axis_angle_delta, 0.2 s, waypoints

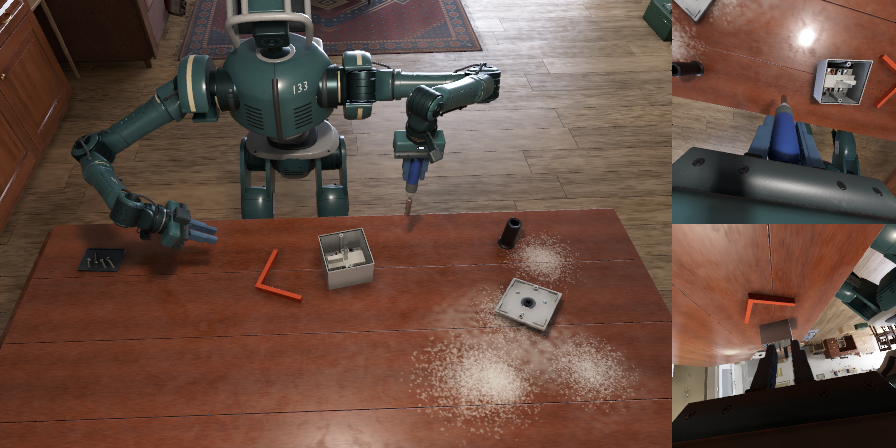R 409 -174 178, -14 75 -64, -98 -18 0, 20. L 337 333 296, 0 0 -100, -1 -100 0, 29. Base. Camera 1177 117 1121, -64 2 -77, 4 100 -1

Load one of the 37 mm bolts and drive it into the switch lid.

right position: 0.0 0.0 0.0
left position: 0.0 0.0 0.1; gripper: 0.0
base: 0.1 -2.5 0.0
